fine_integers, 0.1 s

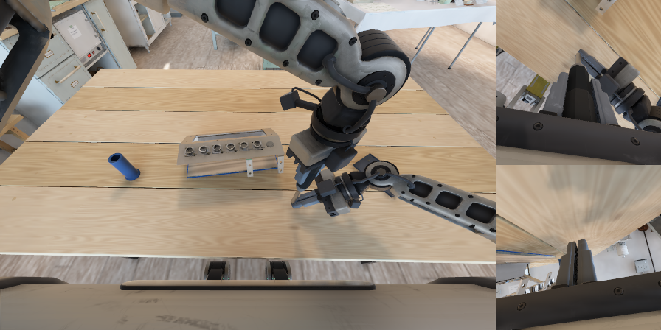R 298 -138 36, -7 80 -60, -100 -9 0, 2. L 298 -125 193, 0 0 -100, 47 -88 0, 28. Base. Head 0 55. Camera 112 0 492, 57 0 -82, 0 -100 0
29810,-13848,3617,-17475,16014,8816,169,29821,-12481,19318,30456,7582,57,2789,0,0,0,1,9606

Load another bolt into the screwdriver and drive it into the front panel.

29805,-13840,3625,-17477,16012,8814,33,29758,-12482,19057,30456,7574,54,25,-4,3,2,-1,9603
